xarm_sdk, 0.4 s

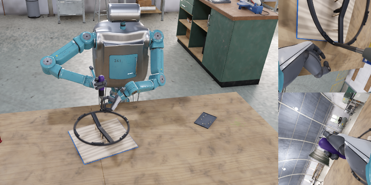R 536 -155 305, 45 80 40, 87 -49 0, 0, tips 65 96 78, 21 30 77, 5 27 64. L 441 -204 94, -28 -96 -4, -36 7 93, 4, tips 18 -33 106, 18 -61 108, 6 -43 74. Base. Camera 1921 -369 1093, -82 23 -52, 24 97 5
right.set_servo_cartesian([535.7, -154.8, 305.0, 0.0, -66.6, -119.6])
right.set_gripper_position(0)
right.move_thumb(65.4, 95.9, 78.2)
right.move_index(20.8, 29.8, 77.3)
right.move_middle(5.0, 27.4, 63.9)
left.set_servo_cartesian([440.7, -204.3, 94.4, 92.2, -21.3, -16.9])
left.set_gripper_position(35)
left.move_thumb(17.8, -33.1, 106.4)
left.move_index(18.0, -60.7, 107.9)
left.move_middle(6.3, -43.2, 73.9)
base.move(0.0, 0.0, 0.0)

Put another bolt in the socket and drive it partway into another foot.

right.set_servo_cartesian([535.8, -154.9, 309.0, 0.1, -66.8, -119.8])
right.move_thumb(64.2, 95.3, 80.1)
right.move_index(21.7, 30.8, 65.7)
right.move_middle(5.7, 32.8, 57.2)
left.set_servo_cartesian([440.4, -204.2, 94.7, 92.2, -21.3, -16.9])
left.set_gripper_position(34)
left.move_thumb(17.9, -33.1, 106.4)
left.move_index(18.6, -60.4, 107.9)
left.move_middle(6.3, -43.1, 73.9)
base.move(0.0, -0.1, 0.0)
